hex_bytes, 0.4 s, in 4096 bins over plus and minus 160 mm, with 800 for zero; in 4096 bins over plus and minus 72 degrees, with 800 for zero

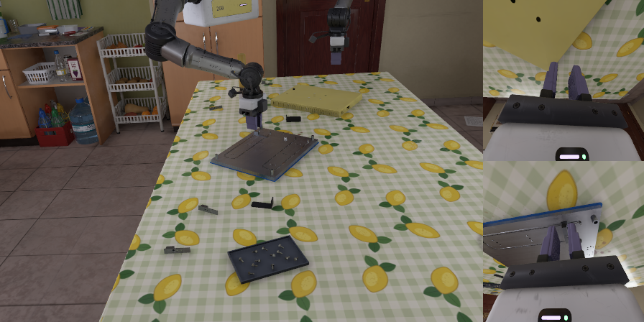R 14 521 1252, 0 100 0, 56 0 83, 18. L 373 415 1641, 0 100 -1, 18 0 98, 22. Base. Camera 571, -3 47 88, 100 6 0

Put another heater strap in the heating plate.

8A5849544800800800D04BFB85D9288007FB824883800800800
